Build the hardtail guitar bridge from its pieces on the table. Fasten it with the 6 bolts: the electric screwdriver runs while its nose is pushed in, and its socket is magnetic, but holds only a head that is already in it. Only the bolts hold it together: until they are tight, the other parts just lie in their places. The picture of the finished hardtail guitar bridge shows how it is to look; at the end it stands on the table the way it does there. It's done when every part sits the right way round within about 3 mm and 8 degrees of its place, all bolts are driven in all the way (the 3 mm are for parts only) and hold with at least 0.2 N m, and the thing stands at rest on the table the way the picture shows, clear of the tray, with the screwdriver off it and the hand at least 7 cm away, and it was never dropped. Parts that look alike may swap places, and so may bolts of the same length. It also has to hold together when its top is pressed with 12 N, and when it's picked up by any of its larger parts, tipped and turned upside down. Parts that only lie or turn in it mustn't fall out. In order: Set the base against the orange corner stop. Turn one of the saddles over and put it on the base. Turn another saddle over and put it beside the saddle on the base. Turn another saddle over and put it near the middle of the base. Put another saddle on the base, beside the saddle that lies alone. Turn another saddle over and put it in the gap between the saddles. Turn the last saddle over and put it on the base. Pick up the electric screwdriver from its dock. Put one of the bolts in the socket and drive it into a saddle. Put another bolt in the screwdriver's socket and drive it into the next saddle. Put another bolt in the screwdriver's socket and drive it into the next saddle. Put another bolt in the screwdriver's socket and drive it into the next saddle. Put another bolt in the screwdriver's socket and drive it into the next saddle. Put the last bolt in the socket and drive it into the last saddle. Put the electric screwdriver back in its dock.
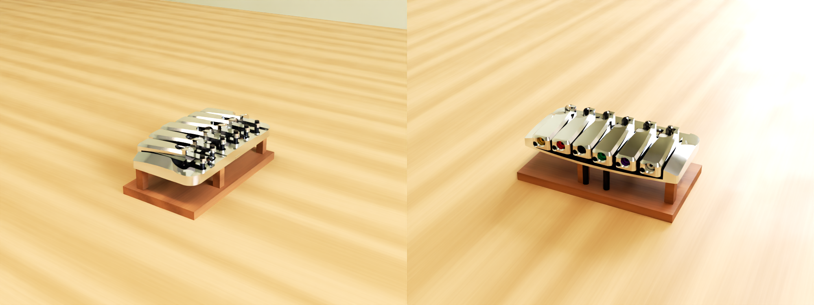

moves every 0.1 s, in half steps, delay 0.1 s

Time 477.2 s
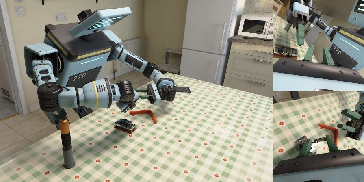C524 R493644503500578563574458552049e420600450 L501630522408485464474454585030e527628615

R505514477476478516500
R505514477476476517500
R505514477476476517500
R507514477478476517500
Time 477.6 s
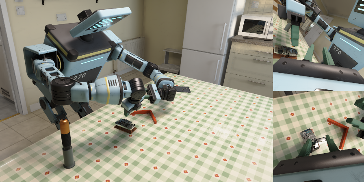C524 R494647498478587544566480572049e431596457 L501630522408485464474454585030e527628615

R507514477478476517500
R505518479480478517500
R505528479484482514500
R504534485489488510500
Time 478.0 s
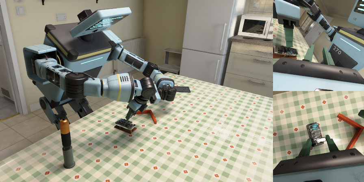C524 R496651493463588528556497583049e441595467 L501630522408485464474454585030e527628615

R503530494
R502520500
hold
R500502500
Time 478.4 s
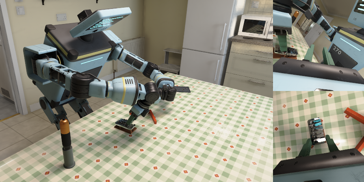C524 R496656492459588524553501585049e442597469 L501630522408485464474454585030e527628615

hold
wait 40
R500502500
R500506500
R500508500500498500500
